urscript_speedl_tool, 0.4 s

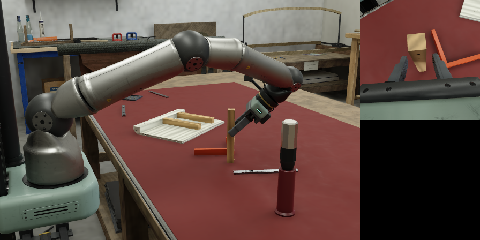R 159 387 1237, -69 71 13, 18 0 98, 48. Base. Camera 496, 0 28 96, 100 2 0

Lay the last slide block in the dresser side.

speedl(in_tool([0.000, 0.000, -0.001, 0.03, 0.00, -0.04]), a=5)
rq_move(143)
set_base([0.000, 0.000, 0.000])
